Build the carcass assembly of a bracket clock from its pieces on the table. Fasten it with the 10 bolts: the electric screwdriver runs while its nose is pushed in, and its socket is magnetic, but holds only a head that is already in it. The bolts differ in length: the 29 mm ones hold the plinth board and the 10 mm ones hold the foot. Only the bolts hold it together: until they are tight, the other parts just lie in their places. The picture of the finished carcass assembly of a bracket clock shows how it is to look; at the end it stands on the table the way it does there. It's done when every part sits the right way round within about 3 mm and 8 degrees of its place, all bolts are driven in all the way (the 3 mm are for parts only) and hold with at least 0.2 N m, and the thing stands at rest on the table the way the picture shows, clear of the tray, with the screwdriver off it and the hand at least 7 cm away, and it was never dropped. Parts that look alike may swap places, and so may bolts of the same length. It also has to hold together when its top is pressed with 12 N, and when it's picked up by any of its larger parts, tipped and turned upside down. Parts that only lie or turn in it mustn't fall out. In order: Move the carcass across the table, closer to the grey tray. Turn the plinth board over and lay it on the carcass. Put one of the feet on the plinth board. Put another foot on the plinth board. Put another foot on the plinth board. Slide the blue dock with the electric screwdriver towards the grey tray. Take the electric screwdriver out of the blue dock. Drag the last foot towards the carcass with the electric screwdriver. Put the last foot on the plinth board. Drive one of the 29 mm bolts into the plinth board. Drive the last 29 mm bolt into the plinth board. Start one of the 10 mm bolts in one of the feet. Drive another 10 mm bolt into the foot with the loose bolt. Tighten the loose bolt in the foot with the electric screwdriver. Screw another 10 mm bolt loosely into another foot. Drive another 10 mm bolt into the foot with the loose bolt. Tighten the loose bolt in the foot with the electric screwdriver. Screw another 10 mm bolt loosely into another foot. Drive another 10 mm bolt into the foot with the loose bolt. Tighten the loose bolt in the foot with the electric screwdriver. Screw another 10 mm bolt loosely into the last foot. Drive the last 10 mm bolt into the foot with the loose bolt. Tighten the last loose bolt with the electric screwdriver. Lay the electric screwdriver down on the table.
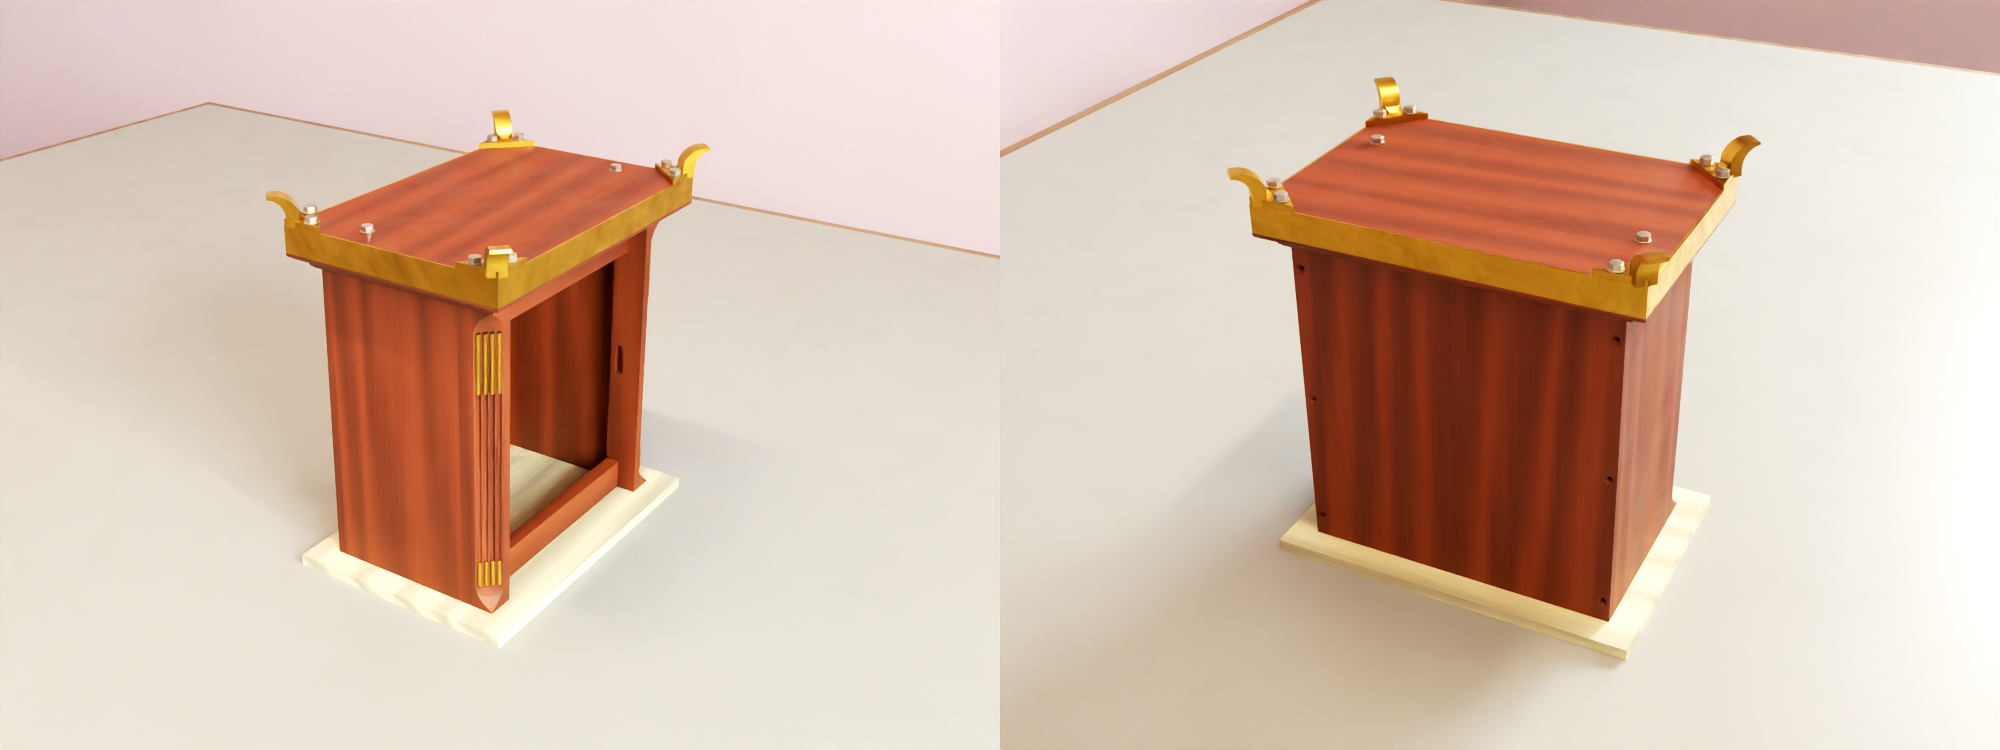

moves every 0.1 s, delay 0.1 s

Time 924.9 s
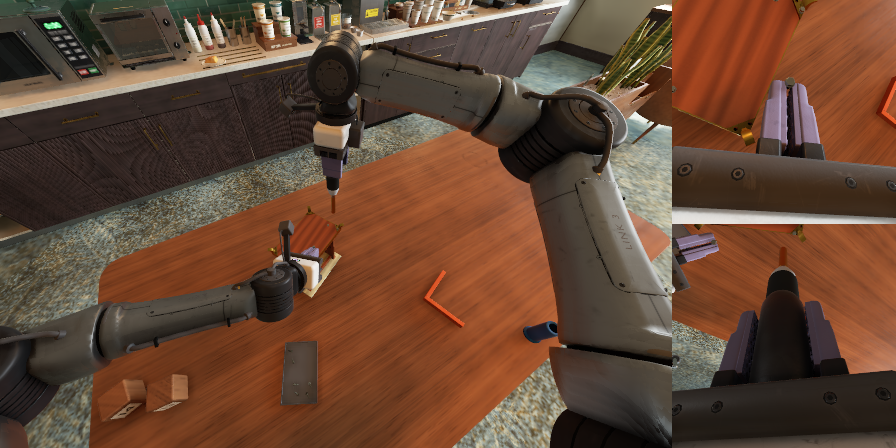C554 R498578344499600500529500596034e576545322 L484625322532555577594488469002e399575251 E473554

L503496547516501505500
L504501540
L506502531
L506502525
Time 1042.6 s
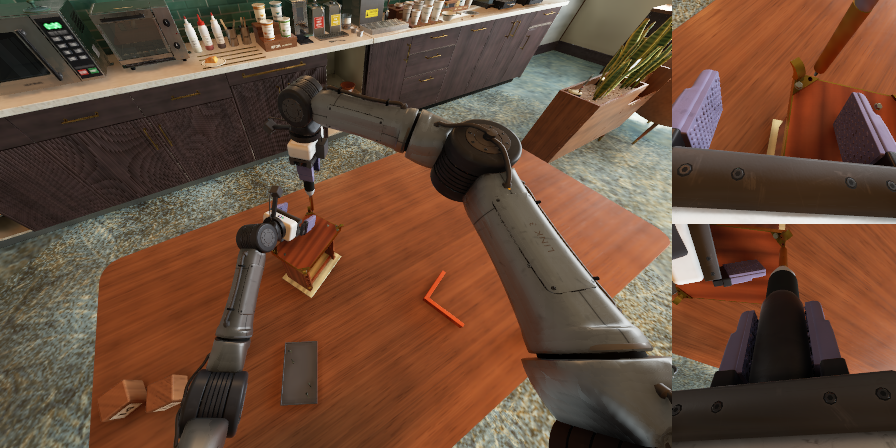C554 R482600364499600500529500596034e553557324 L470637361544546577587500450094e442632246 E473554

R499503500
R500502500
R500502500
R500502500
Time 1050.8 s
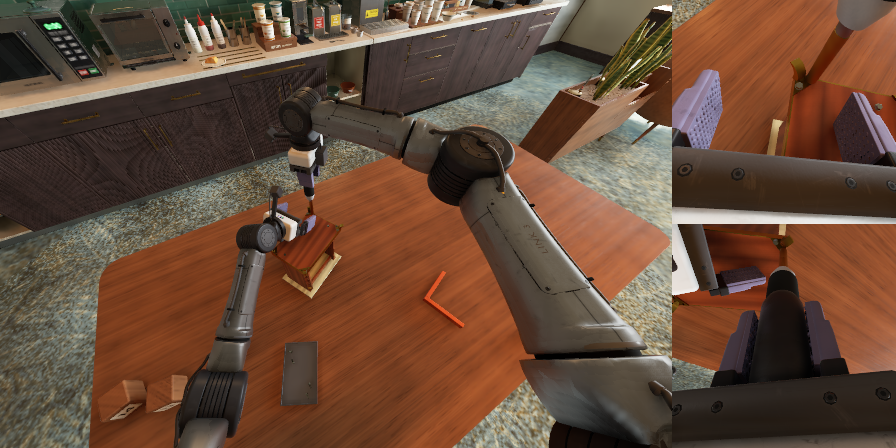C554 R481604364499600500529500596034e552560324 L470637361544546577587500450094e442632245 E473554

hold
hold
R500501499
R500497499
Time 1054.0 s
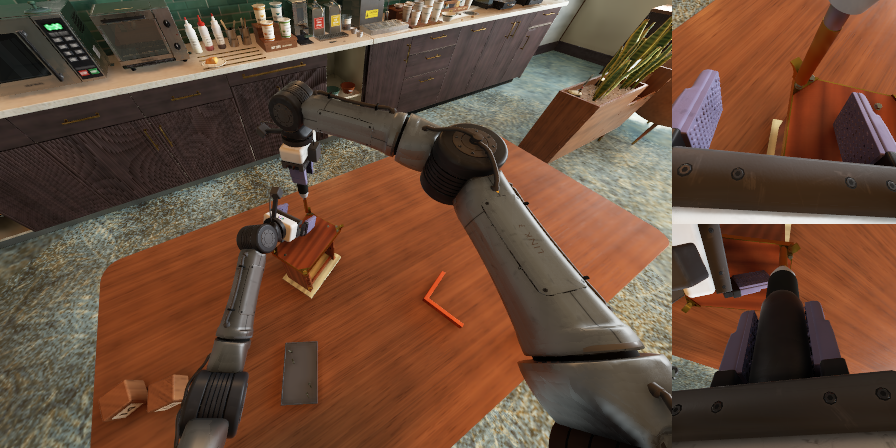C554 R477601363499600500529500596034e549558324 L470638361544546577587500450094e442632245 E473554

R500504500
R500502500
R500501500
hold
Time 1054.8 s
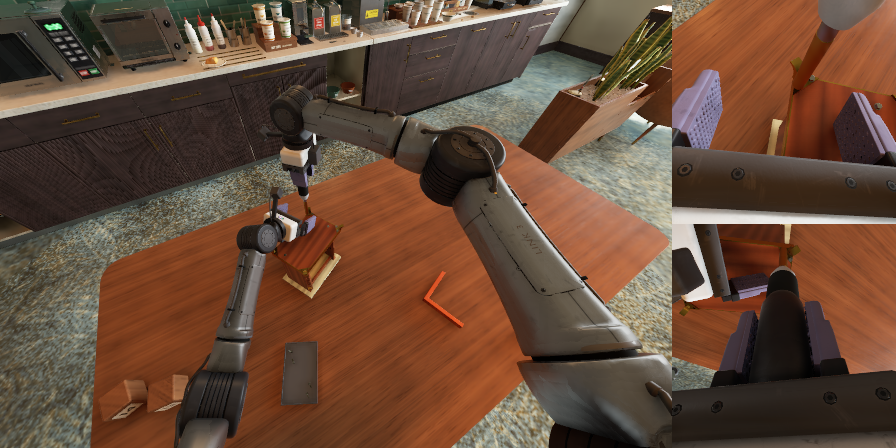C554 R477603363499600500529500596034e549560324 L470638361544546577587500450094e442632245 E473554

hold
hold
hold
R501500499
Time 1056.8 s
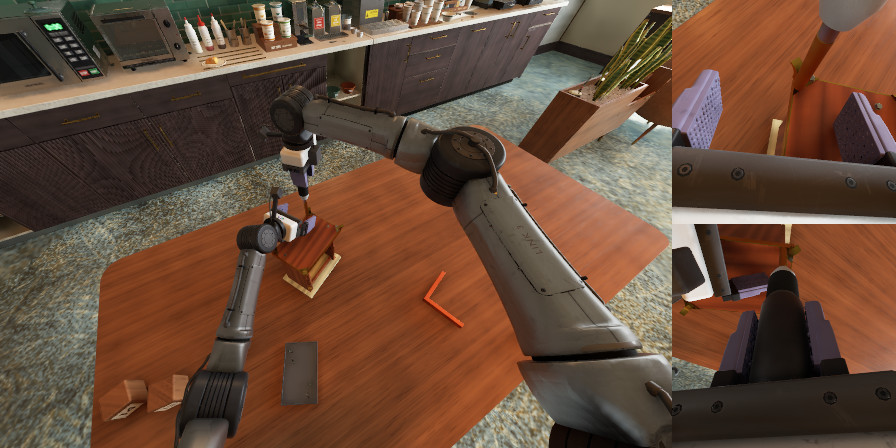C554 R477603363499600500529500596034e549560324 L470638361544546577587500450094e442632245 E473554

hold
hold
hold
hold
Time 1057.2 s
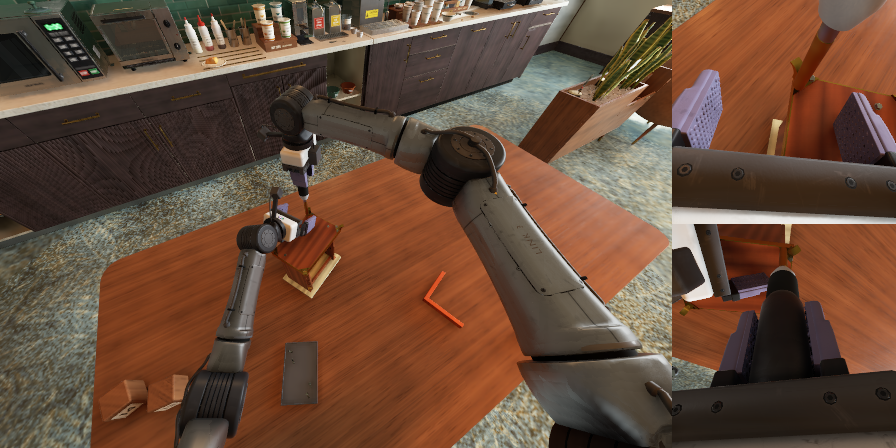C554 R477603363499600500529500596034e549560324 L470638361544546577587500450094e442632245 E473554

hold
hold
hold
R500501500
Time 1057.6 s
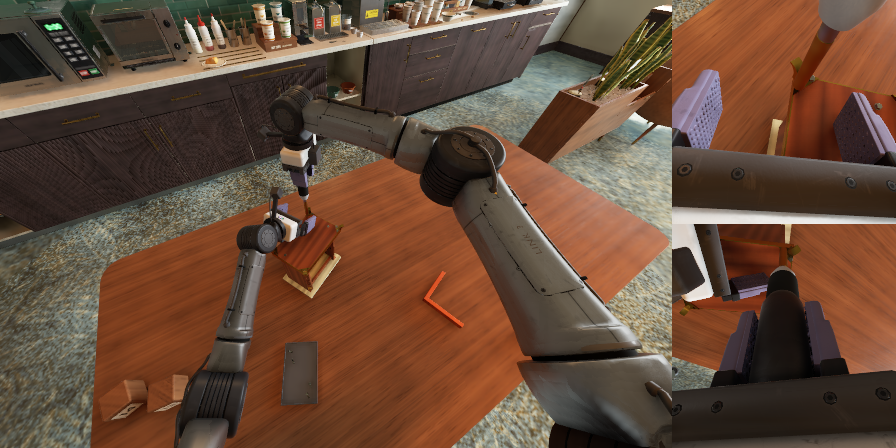C554 R477603363499600500529500596034e549560324 L470638361544546577587500450094e442632245 E473554

R500503500
R500504500
R500505499
R500506499
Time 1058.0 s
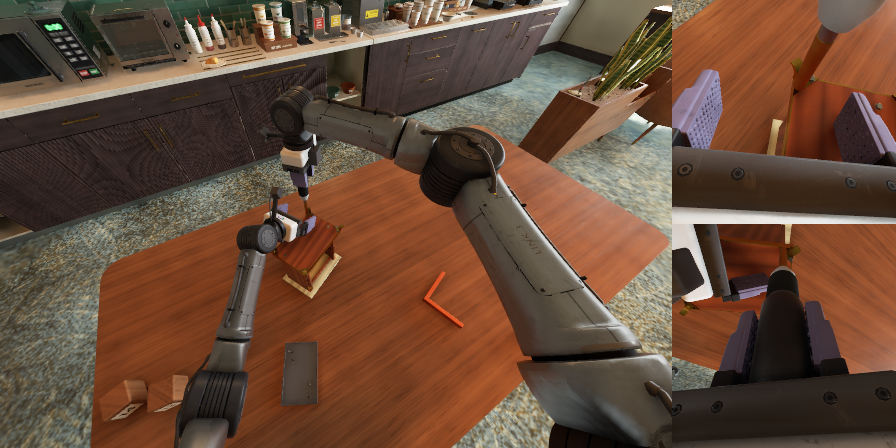C554 R477604363499600500529501596034e549560324 L470638361544546577587500450094e442632245 E473554

R500506500
R501506500
R501506499
hold
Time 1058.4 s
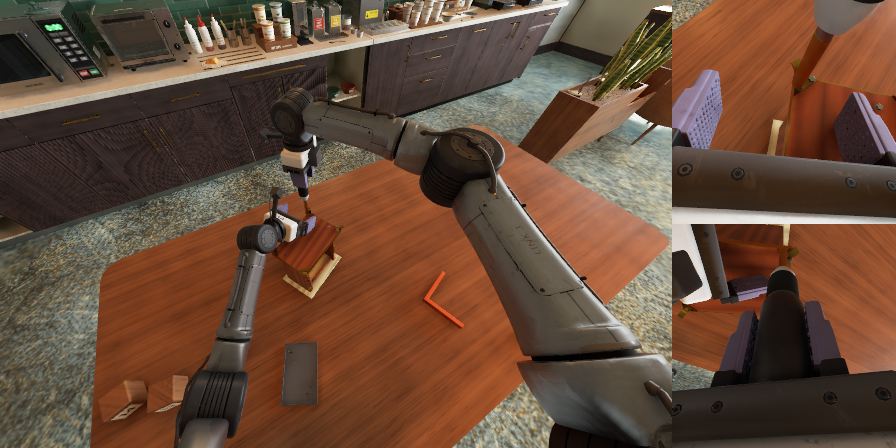C554 R477604364499600501529500596034e549560324 L470638361544546577587500450094e442632245 E473554

hold
hold
R501506497
hold
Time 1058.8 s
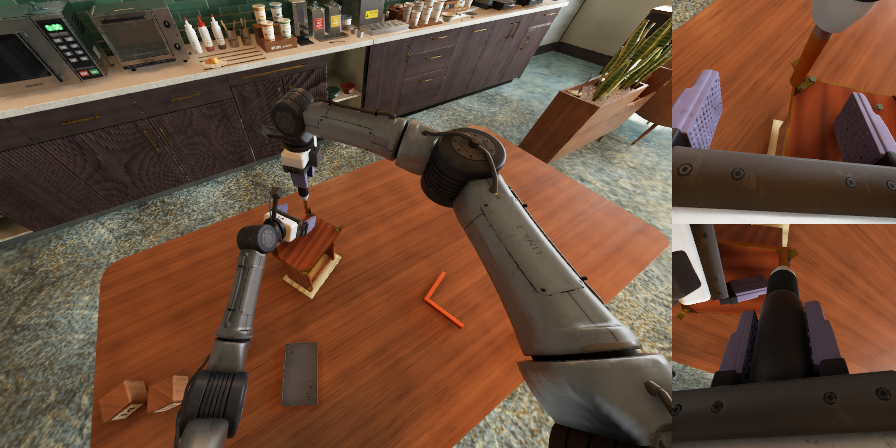C554 R477604364499600501529499596034e549560324 L470638361544546577587500450094e442632245 E473554

hold
hold
R501505497
hold
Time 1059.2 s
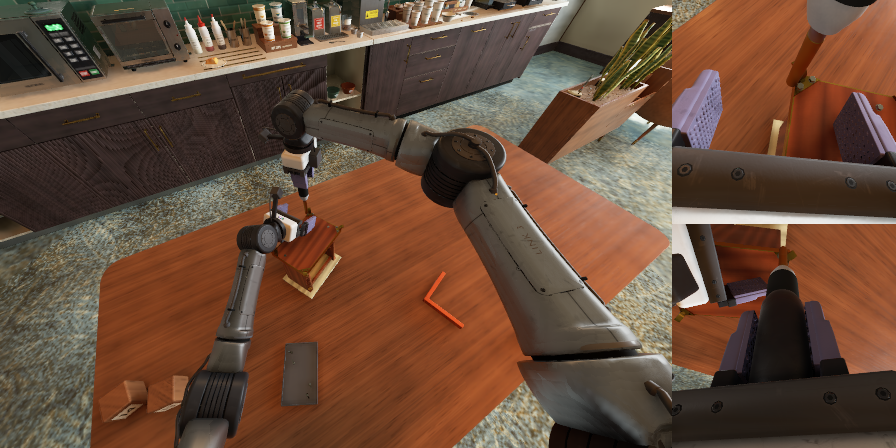C554 R477605364498600503529498596034e550561324 L470638361544546577587500450094e442632245 E473554

hold
hold
R501504497
hold
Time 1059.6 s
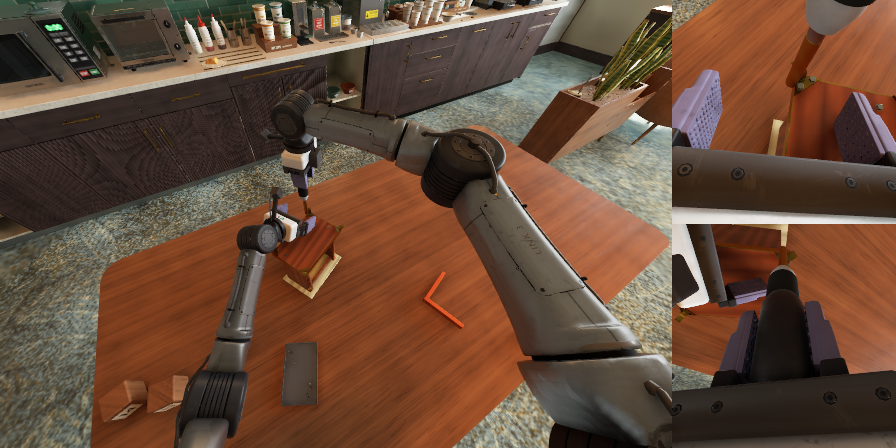C554 R477605364498600502529498596034e550561324 L470638361544546577587500450094e442632245 E473554

R501505496
hold
hold
hold
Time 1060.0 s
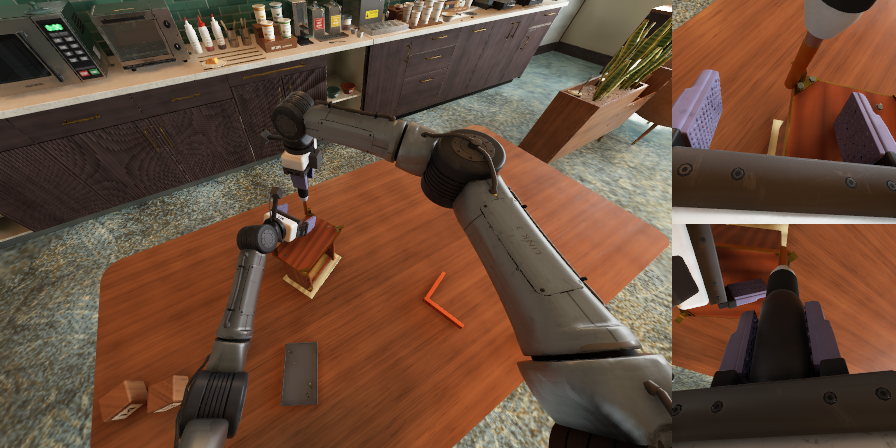C554 R477606364498600502529498596034e550561324 L470638361544546577587500450094e442632245 E473554

hold
hold
hold
hold
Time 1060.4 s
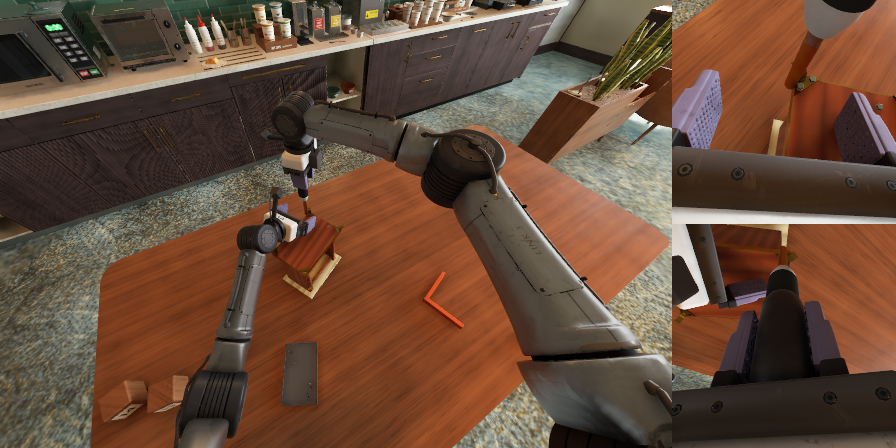C554 R477606364498600502529498596034e550561324 L470638361544546577587500450094e442632245 E473554

hold
hold
hold
hold
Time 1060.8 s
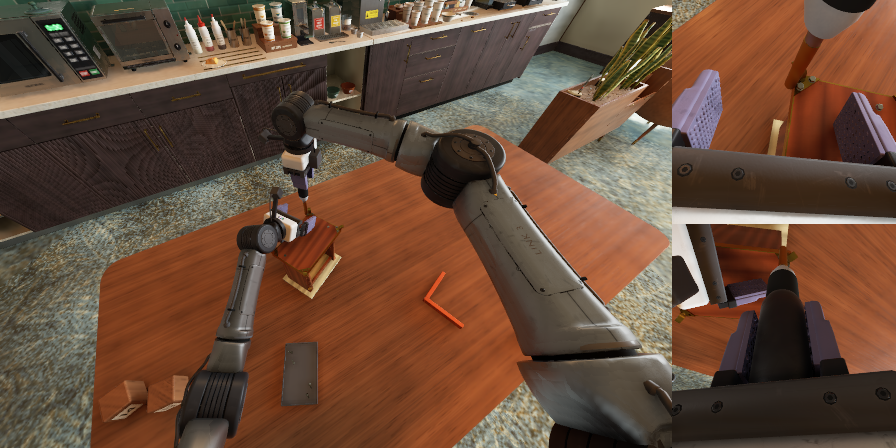C554 R477606364498600502529498596034e550561324 L470638361544546577587500450094e442632245 E473554

hold
hold
hold
hold
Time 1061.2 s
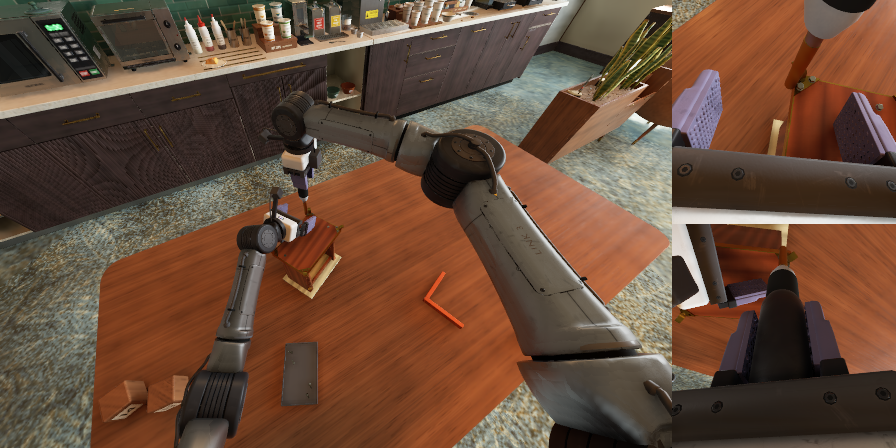C554 R477606364498600502529498596034e550561324 L470638361544546577587500450094e442632245 E473554

hold
hold
R501502497
R501499497
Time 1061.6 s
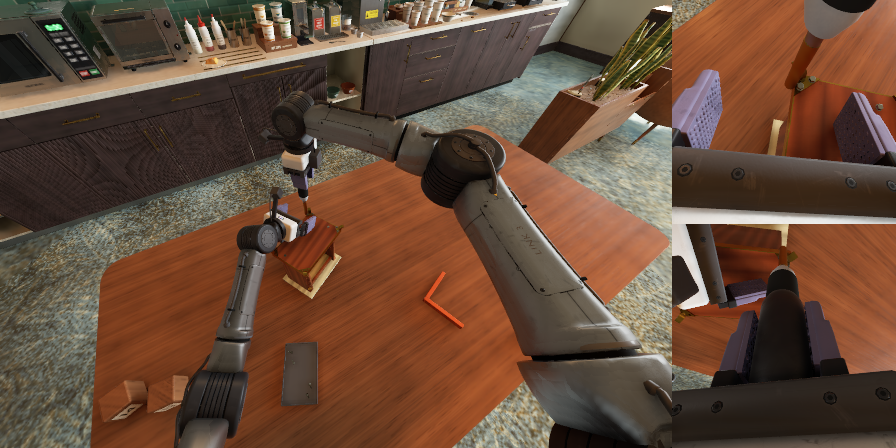C554 R477606364498600502529498596034e550561324 L470638361544546577587500450094e442632245 E473554

R501496497
R501493497
R501490498
R501488498
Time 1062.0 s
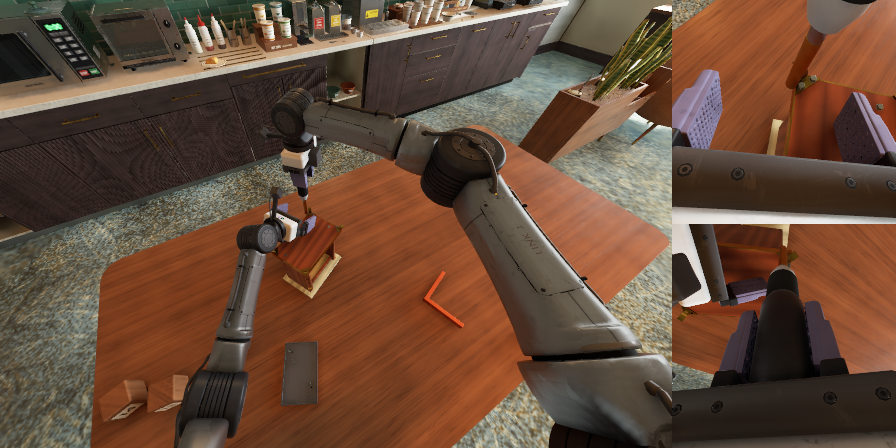C554 R477604364498600501529499596034e549561324 L470638361544546577587500450094e442632245 E473554

R502489499
hold
hold
hold
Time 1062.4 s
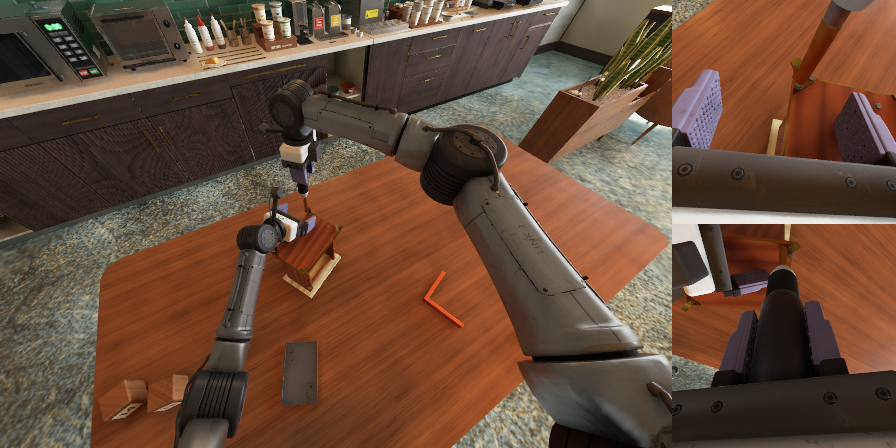C554 R477601363499600500529500596034e549559324 L470638361544546577587500450094e442632245 E473554

hold
hold
hold
hold
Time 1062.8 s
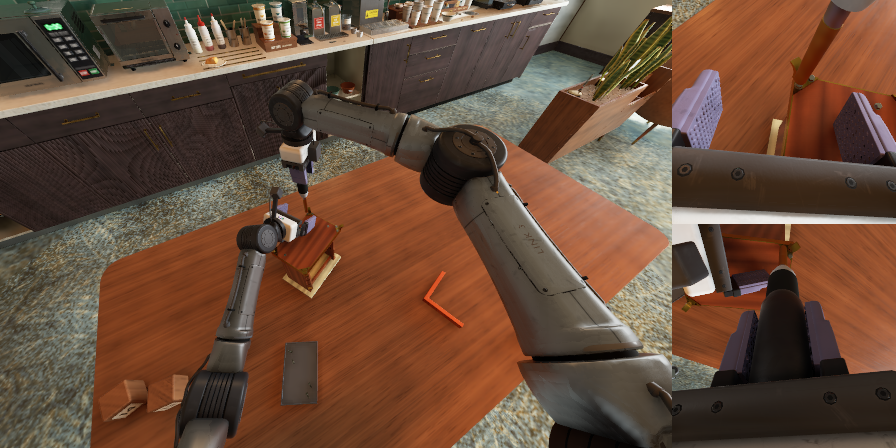C554 R477601363499600500529500596034e549559324 L470638361544546577587500450094e442632245 E473554

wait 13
R500500500
R500502500
R501505500e501499500
R501505500
R501503500
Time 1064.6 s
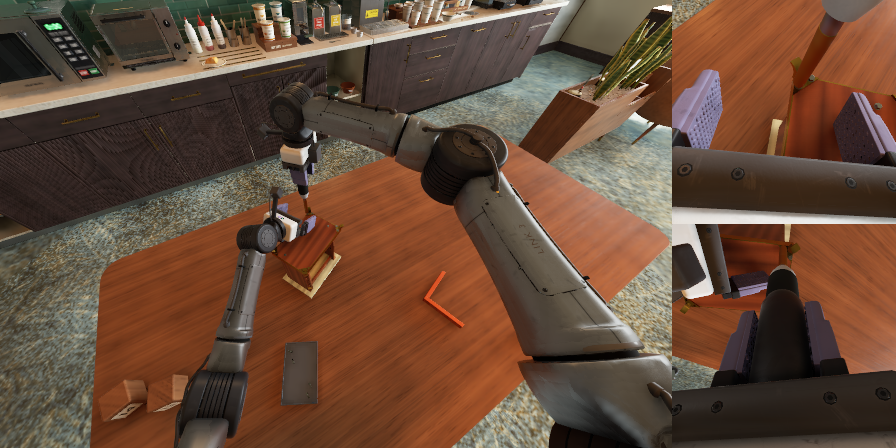C554 R477602363499600500529500596034e549558324 L470637361544546577587500450094e442632245 E473554

R500501500
R500502500
hold
hold
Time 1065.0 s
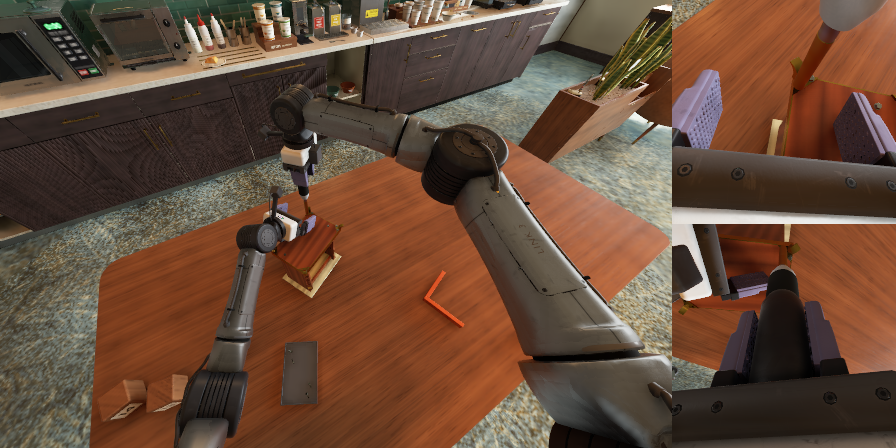C554 R478603363499600500529500596034e549559324 L470637361544546577587500450094e442632246 E473554

hold
hold
hold
hold
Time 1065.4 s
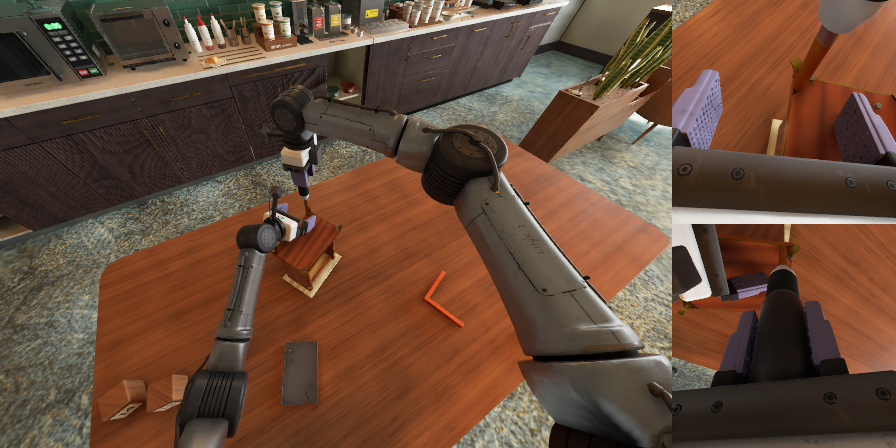C554 R478603363499600500529500596034e549559324 L470637361544546577587500450094e442632246 E473554

hold
hold
hold
hold
R500500500
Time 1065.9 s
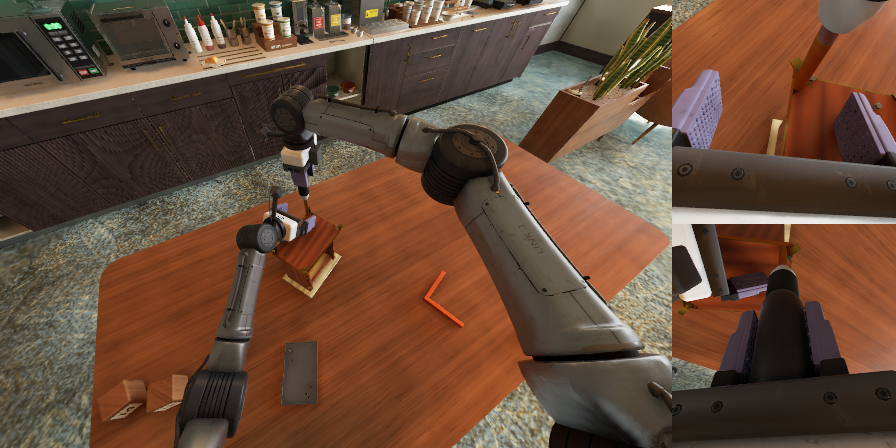C554 R478603363499600500529500596034e549559324 L470637361544546577587500450094e442632246 E473554

R500501500
R500503500
R500504500
R500505500
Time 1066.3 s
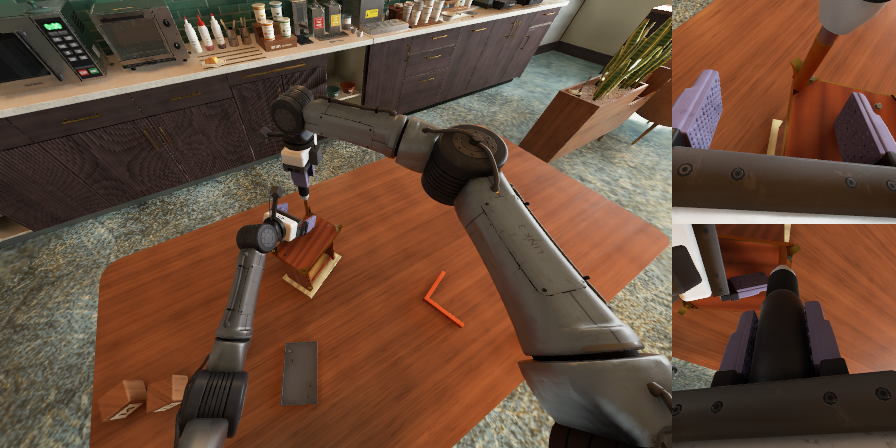C554 R478603363499600500529500596034e549559324 L470637361544546577587500450094e442632245 E473554

R500506500
R500506500
R500506499
hold
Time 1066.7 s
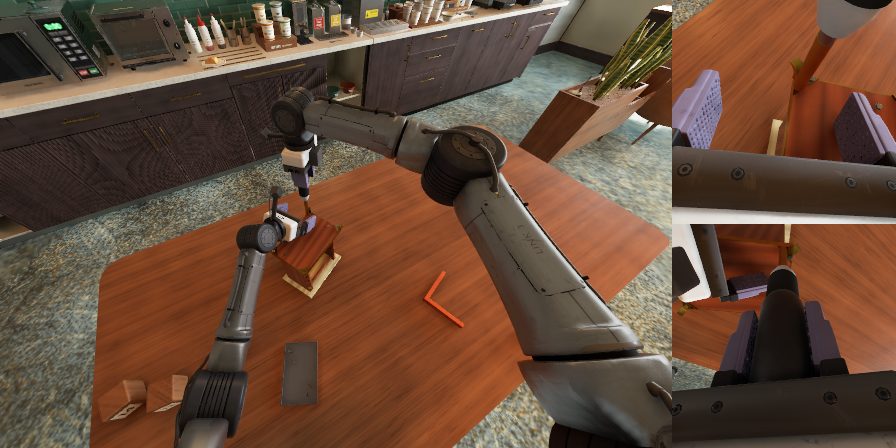C554 R478604363499600500529501596034e549560324 L470637361544546577587500450094e442632245 E473554

hold
hold
hold
hold
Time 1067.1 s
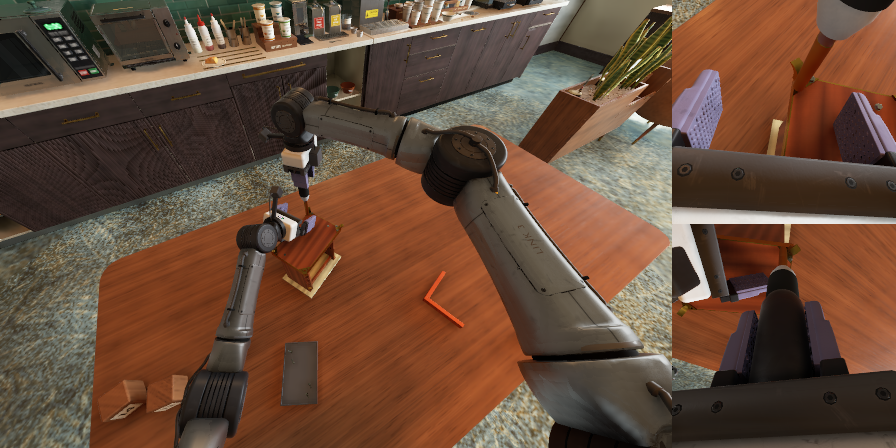C554 R478604363499600500529500596034e549560324 L470637361544546577587500450094e442632245 E473554

R500506500
hold
hold
hold
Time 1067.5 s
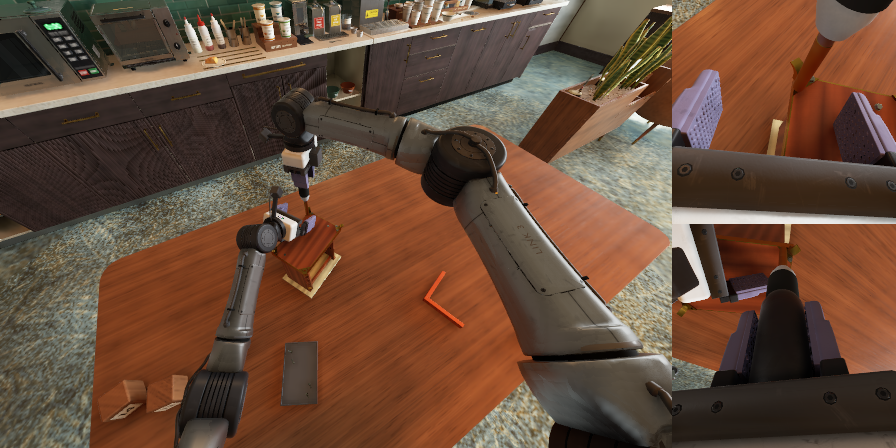C554 R478604363499600500529501596034e549560324 L470637361544546577587500450094e442632245 E473554

hold
hold
hold
hold
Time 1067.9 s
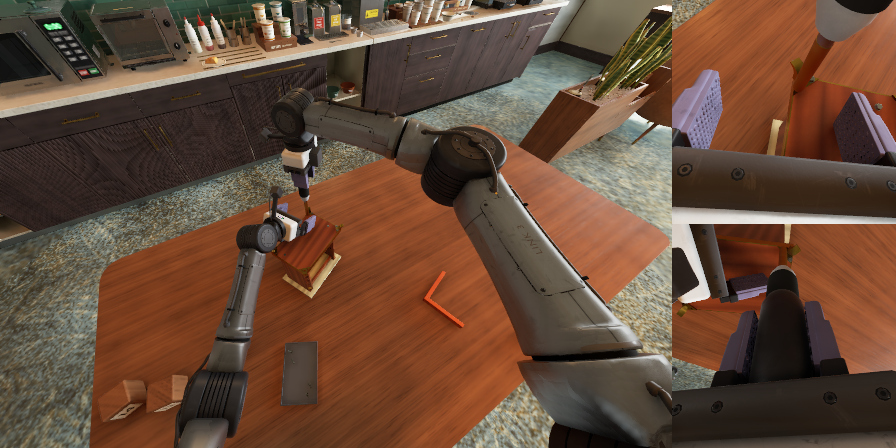C554 R478604363499600500529501596034e549560324 L470637361544546577587500450094e442632245 E473554

hold
hold
hold
R500505499
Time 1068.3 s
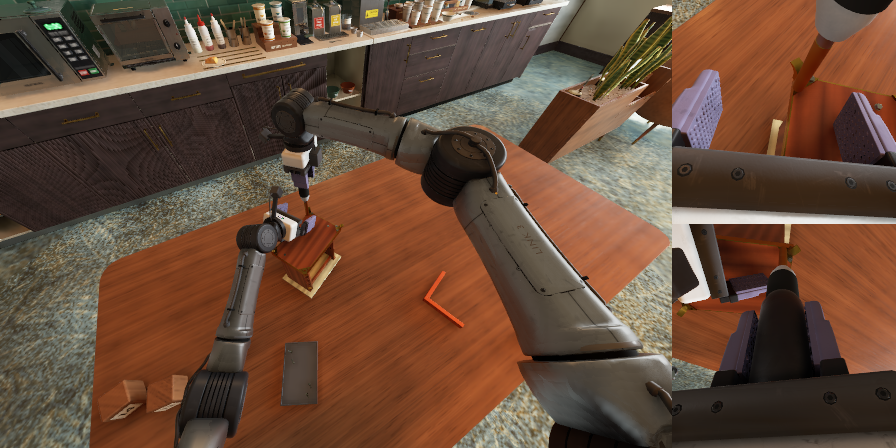C554 R478604363499600500529501596034e549560324 L470637361544546577587500450094e442632245 E473554

hold
R500505500
hold
hold
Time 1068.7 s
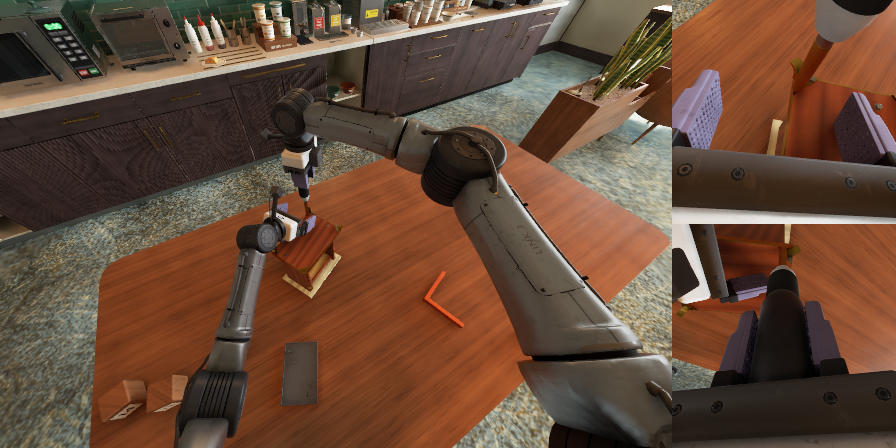C554 R478605363499600500529501596034e549560324 L470637361544546577587500450094e442632245 E473554

hold
hold
hold
hold
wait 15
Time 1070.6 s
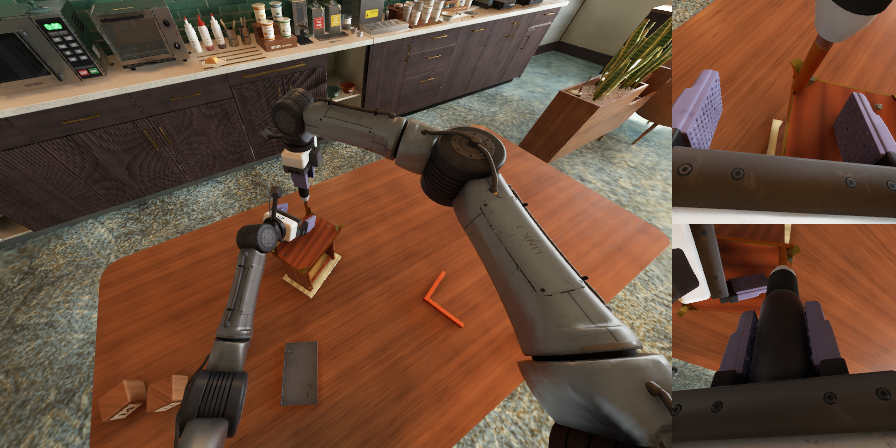C554 R478605363499600500529501596034e549560324 L470637361544546577587500450094e442632245 E473554

hold
hold
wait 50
R500504499
R500501499
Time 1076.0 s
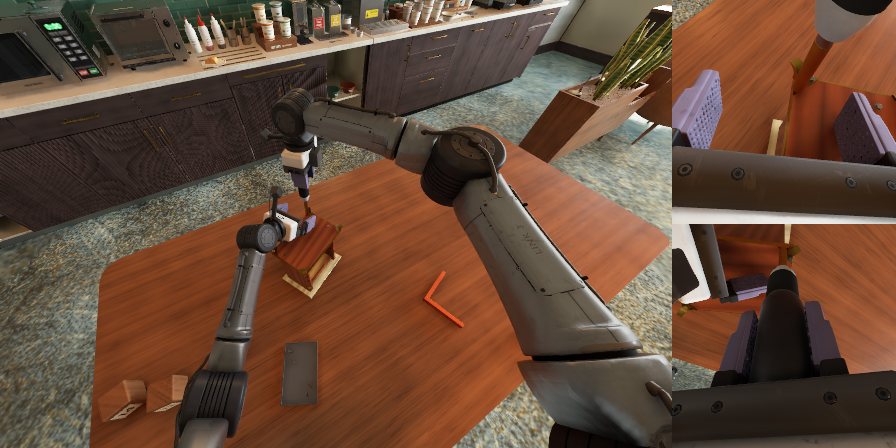C554 R478605363499600500529501596034e549560324 L470637361544546577587500450094e442632245 E473554

R500497499
R500494500
R500490500
R500484500
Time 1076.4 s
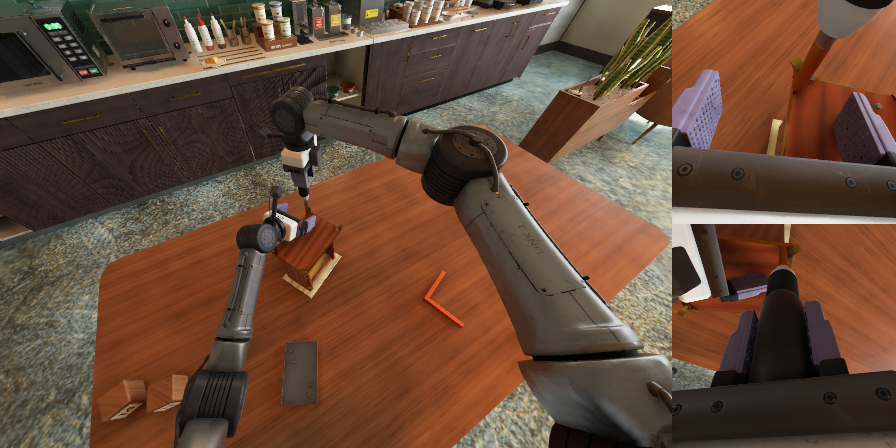C554 R478604363499600500529500596034e549559324 L470637361544546577587500450094e442632246 E473554

R503483500 L500498500
R515484501 L498488497
R527484498 L497477492500500502460
R531479489e537487501 L498473486501502507460
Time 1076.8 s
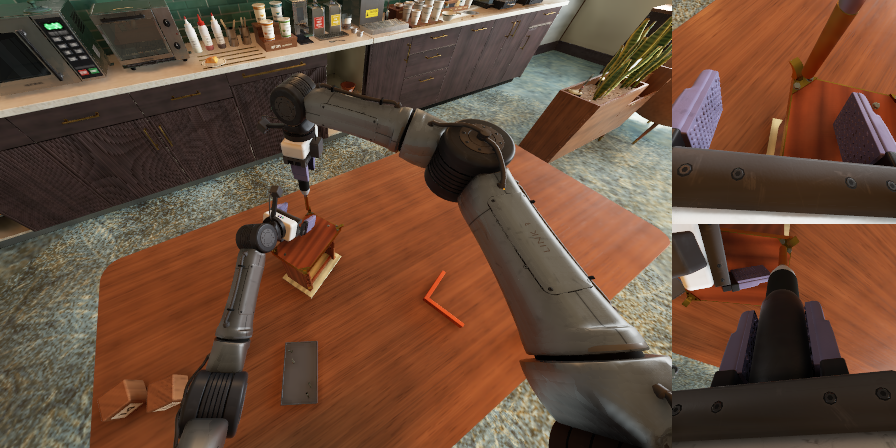C554 R480597363499600500529500596034e552556324 L470635360544546577587500450094e442632246 E473554

R525474476 L499475478502505515460
R511474465 L498477466502509524500
R497477458 L498479457502513532460e465496490
R485480456 L498486452501516535460
